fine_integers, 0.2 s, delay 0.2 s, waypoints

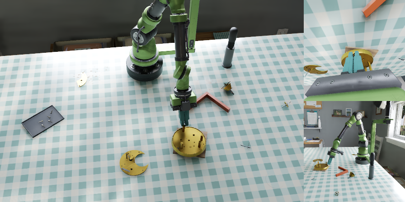R 366 122 807, 36 4 -93, -9 100 0, 6. Camera 1229 -98 1974, -64 7 -76, 11 99 0
36628,12211,80655,-1272,27698,286,601

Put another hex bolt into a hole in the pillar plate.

36607,12296,80301,-1272,27699,281,0
